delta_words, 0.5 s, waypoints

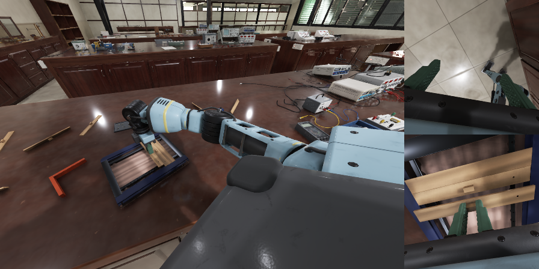R -249 472 436, -1 100 -1, 66 0 -75, 17. L -437 375 -399, 0 100 0, 37 0 93, 110. Base. Head -49 41. Camera 529, 0 65 76, 100 0 0

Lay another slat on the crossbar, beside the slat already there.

R left 1 down 7 near 1 tipaway 1 tipleft 1 close 17 L right 0 B500500500
